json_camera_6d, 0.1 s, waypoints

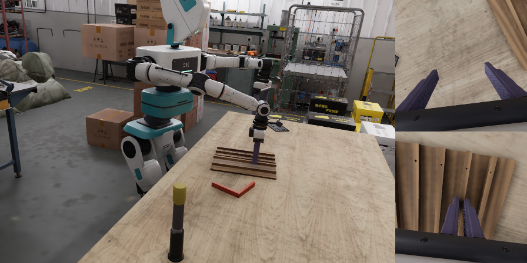R 268 138 1538, -8 93 35, -18 33 -92, 10. L 341 -115 1823, -7 93 35, -59 24 -77, 100. Base. Camera 678, 7 -94 -35
{"right": {"position": [0.268, 0.138, 1.538], "rotation": [0.980, 0.136, -0.146, -0.184, 0.334, -0.924], "gripper": 0.010}, "left": {"position": [0.341, -0.115, 1.823], "rotation": [0.801, 0.262, -0.538, -0.594, 0.242, -0.767], "gripper": 0.100}, "base": [0.000, 0.000, 0.000]}

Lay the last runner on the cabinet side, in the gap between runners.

{"right": {"position": [0.267, 0.141, 1.539], "rotation": [0.981, 0.127, -0.149, -0.184, 0.337, -0.924], "gripper": 0.000}, "left": {"position": [0.341, -0.114, 1.823], "rotation": [0.801, 0.261, -0.538, -0.594, 0.242, -0.767], "gripper": 0.100}, "base": [0.000, 0.000, -0.001]}
